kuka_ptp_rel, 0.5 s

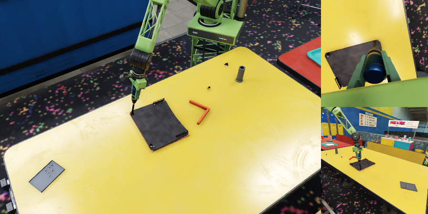R joints 6 46 93 -15 31 44, 962 -131 909, 18 -15 -97, -61 -79 1, 36. Torso joints 630. Base. Camera 1854 472 1971, -61 -31 -73, -42 91 -3

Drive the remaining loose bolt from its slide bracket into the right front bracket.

PTP_REL {A1 -1.28, A2 -1.18, A3 4.75, A4 -11.85, A5 -6.99, A6 12.38}
GRIP(0.0)
